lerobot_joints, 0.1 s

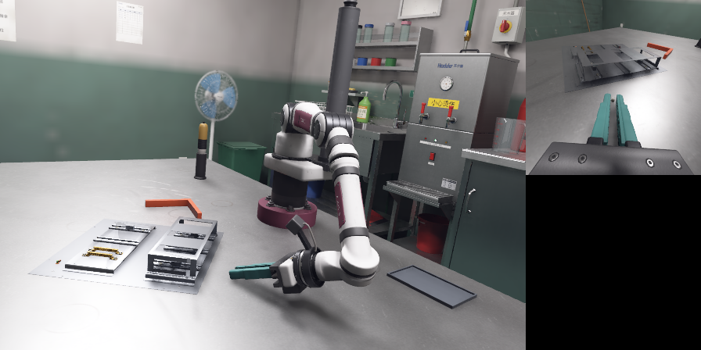R joints -65 83 56 -86 117 -70, 313 255 13, 40 -84 -37, -90 -43 0, 10. Camera 711 862 376, -57 -79 -22, -82 56 10
{"j1.pos": -64.9, "j2.pos": 83.0, "j3.pos": 56.2, "j4.pos": -85.8, "j5.pos": 117.4, "j6.pos": -70.0, "grip.pos": 12}

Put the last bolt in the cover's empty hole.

{"j1.pos": -64.9, "j2.pos": 83.0, "j3.pos": 56.2, "j4.pos": -85.8, "j5.pos": 117.5, "j6.pos": -70.0, "grip.pos": 0}
